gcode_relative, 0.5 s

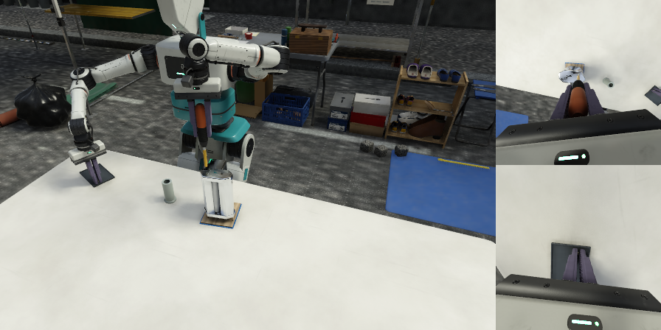R 498 -288 15, 0 0 -100, 91 -42 0, 7. L 514 271 370, 1 0 -100, 38 -93 0, 30. Base. Camera 1300 758 887, -75 -32 -58, -38 92 -2

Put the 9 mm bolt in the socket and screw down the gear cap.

T1 G91 G1 X0.4 Y0.1 Z0.0 A0.0 B0.0 C0.0 S19.1
T2 G91 G1 X0.0 Y0.0 Z0.0 A0.0 B0.0 C0.0 S19.4
